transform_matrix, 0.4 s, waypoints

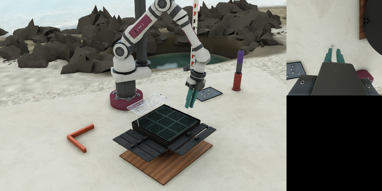R 222 248 55, -4 -20 -98, 15 -97 19, 14. Camera 1349 -300 773, -85 24 -47, 29 96 -3
matrix: 0.988 0.150 -0.036 0.222 0.140 -0.969 -0.202 0.248 -0.066 0.194 -0.979 0.055; gripper: 0.014

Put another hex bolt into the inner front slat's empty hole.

matrix: 0.949 -0.315 -0.009 0.222 -0.315 -0.949 -0.028 0.246 0.000 0.029 -1.000 0.053
